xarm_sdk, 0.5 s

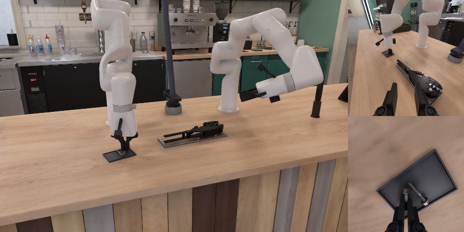R 421 -345 791, 2 -1 -100, -37 -93 0, 5. L 530 138 983, -46 -82 -34, -87 50 -1, 30. Camera 1464 -474 1268, -90 29 -32, 31 95 -1
right.set_servo_cartesian([421.3, -344.6, 791.0, -179.9, -1.3, -21.7])
right.set_gripper_position(49)
left.set_servo_cartesian([529.7, 137.5, 983.1, -177.9, -69.8, -121.7])
left.set_gripper_position(290)

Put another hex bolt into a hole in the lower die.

right.set_servo_cartesian([422.2, -344.8, 799.0, -180.0, -1.2, -21.7])
right.set_gripper_position(0)
left.set_servo_cartesian([529.8, 137.5, 982.0, -179.3, -69.9, -120.3])
